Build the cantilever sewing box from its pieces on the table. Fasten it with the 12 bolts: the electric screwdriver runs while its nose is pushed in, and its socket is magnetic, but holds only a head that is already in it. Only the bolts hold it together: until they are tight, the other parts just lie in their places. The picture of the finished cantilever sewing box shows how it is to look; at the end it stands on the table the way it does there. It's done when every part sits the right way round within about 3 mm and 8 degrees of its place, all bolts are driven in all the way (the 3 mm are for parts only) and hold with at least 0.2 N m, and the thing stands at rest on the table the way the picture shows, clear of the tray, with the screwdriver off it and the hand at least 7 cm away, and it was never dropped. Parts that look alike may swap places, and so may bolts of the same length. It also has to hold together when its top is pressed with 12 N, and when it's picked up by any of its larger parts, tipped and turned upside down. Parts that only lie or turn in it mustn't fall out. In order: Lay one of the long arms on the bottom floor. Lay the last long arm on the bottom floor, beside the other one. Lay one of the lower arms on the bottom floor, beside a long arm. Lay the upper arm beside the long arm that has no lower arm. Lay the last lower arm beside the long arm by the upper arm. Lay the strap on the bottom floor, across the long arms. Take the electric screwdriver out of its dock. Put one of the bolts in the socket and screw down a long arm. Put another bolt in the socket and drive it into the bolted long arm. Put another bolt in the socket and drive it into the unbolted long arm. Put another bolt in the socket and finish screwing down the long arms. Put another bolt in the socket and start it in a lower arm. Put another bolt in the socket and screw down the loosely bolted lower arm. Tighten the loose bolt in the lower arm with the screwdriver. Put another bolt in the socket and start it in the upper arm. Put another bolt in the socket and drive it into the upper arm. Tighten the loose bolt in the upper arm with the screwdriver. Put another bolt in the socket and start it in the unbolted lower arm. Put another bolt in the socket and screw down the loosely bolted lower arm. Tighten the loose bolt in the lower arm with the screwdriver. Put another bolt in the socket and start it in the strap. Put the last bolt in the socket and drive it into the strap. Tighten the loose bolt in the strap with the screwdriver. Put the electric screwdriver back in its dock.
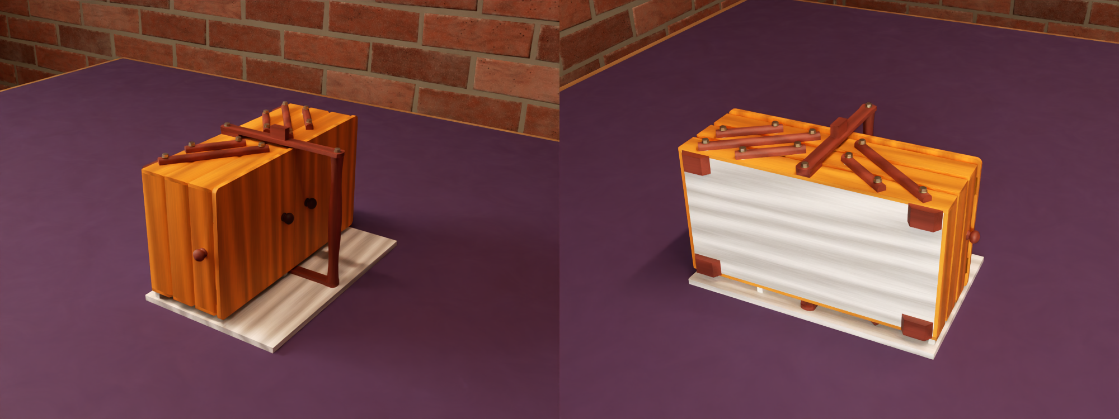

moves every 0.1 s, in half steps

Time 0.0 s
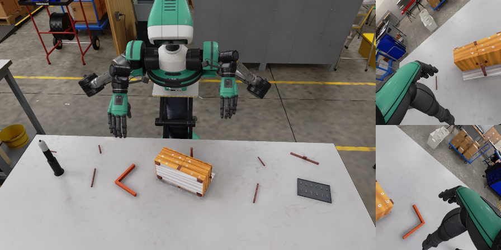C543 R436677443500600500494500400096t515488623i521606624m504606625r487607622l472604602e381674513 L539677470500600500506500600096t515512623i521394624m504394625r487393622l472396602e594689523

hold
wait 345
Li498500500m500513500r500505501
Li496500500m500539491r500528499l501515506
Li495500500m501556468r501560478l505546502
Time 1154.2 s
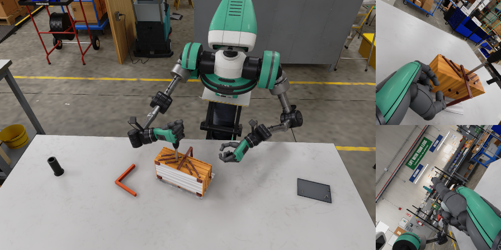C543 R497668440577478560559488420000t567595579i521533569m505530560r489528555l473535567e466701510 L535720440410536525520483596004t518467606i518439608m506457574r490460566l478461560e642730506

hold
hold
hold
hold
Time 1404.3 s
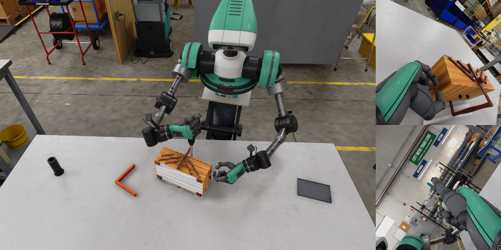C543 R511660437572478566565487425000t567595580i522533568m505530559r489528554l473534566e472696504 L528732424418534546542483589005t518467606i518439608m507456574r490460566l479461559e629725491

R473514486
R490516495
R498514501
R501508502
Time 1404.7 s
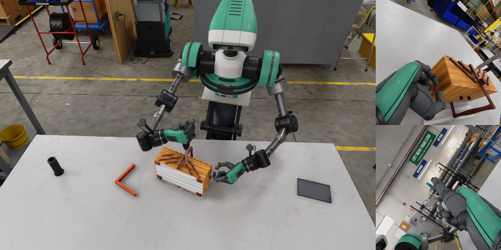C543 R507663435572478566565487425000t567595580i522533568m505530559r489528554l473534566e473693503 L528732424418535545541483590005t518467606i518439608m507456574r490460566l479461559e629725491

hold
R501498502
hold
hold
hold
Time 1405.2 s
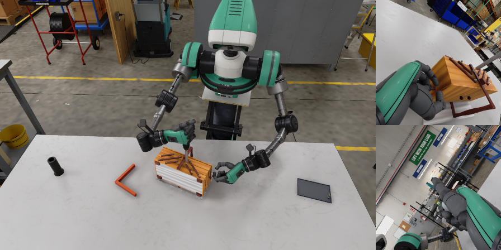C543 R507664435572478566565487425000t567595580i522533568m505530559r489528554l473534566e473693503 L528732424418535545541483590005t518467606i518439608m507456574r490460566l479461559e629725491

hold
hold
L500498500
hold
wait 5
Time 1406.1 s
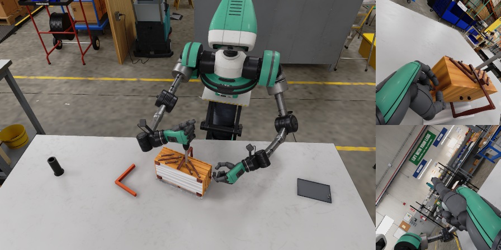C543 R507664435572478566565487425000t567595580i522533568m505530559r489528554l473534566e473693503 L528732423418535545541483590005t518467606i518439608m507456574r490460566l479461559e629725491

hold
hold
hold
hold
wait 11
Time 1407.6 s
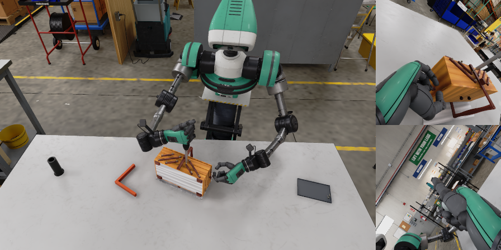C543 R507664435572478566565487425000t567595580i522533568m505530559r489528554l473534566e473693503 L528732423418535545541483590005t518467606i518439608m507456574r490460566l479461559e629725491

hold
hold
hold
hold
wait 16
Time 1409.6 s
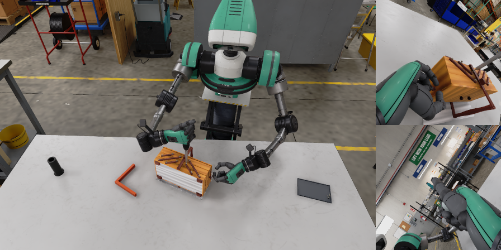C543 R507664435572478566565487425000t567595580i522533568m505530559r489528554l473534566e473693503 L528732423418535545541483590005t518467606i518439608m507456574r490460566l479461559e629725491

hold
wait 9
R501500502
R501502502
hold
